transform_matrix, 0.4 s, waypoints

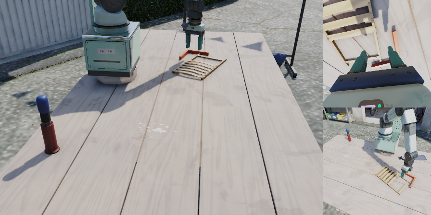R 361 277 75, 1 0 -100, -91 41 -1, 60. Camera 402 -1425 634, -11 87 -48, 99 13 0
matrix: -0.408 -0.913 0.006 0.361 -0.913 0.408 0.000 0.277 -0.002 -0.005 -1.000 0.075; gripper: 0.060

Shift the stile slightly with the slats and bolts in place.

matrix: -0.411 -0.912 0.005 0.360 -0.912 0.411 -0.001 0.276 -0.002 -0.005 -1.000 0.014; gripper: 0.028
